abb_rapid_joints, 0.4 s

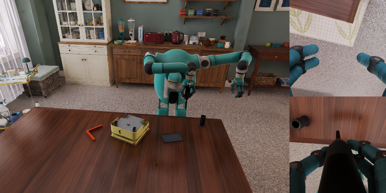R joints 100 22 -67 93 -86 96 -5, 367 78 258, -1 -2 -100, 12 -99 2, 21, tips 0 -19 146, 12 22 146, -12 16 147. L joints 15 104 -1 114 105 -90 37, 329 442 272, 0 -1 -100, -98 -18 0, 60, tips 0 39 138, 12 -38 138, -12 -38 138. Torso joints 486. Base. Camera 1698 -123 922, -89 -8 -46, -10 100 1
T_ROB_R: MoveAbsJ [99.6,21.9,-67.4,92.8,-85.6,96.5,-5.4], vmax, fine, tool0;
T_ROB_R: g_MoveTo 21.2;
T_ROB_R: Set_thumb [0.0,-19.3,145.6];
T_ROB_R: Set_index [11.5,22.0,146.3];
T_ROB_R: Set_middle [-11.5,15.9,146.6];
T_ROB_L: MoveAbsJ [15.1,103.7,-1.3,114.0,105.2,-89.8,37.5], vmax, fine, tool0;
T_ROB_L: g_MoveTo 59.6;
T_ROB_L: Set_thumb [0.0,39.2,137.7];
T_ROB_L: Set_index [11.5,-37.5,138.5];
T_ROB_L: Set_middle [-11.5,-37.5,138.3];
Set_torso [485.7];
Set_base [0.0,0.0,0.0];

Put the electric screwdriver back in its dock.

T_ROB_R: MoveAbsJ [99.9,21.5,-67.4,92.5,-85.5,96.6,-5.2], vmax, fine, tool0;
T_ROB_R: g_MoveTo 6.5;
T_ROB_R: Set_thumb [0.0,10.7,130.5];
T_ROB_R: Set_index [11.5,-7.7,131.4];
T_ROB_R: Set_middle [-11.5,-1.8,139.4];
T_ROB_L: MoveAbsJ [11.7,104.6,1.2,113.6,105.7,-88.7,36.6], vmax, fine, tool0;
T_ROB_L: Set_thumb [0.0,38.5,136.9];
T_ROB_L: Set_index [11.5,-37.8,138.5];
T_ROB_L: Set_middle [-11.5,-37.8,138.3];
Set_base [-0.5,13.4,0.0];
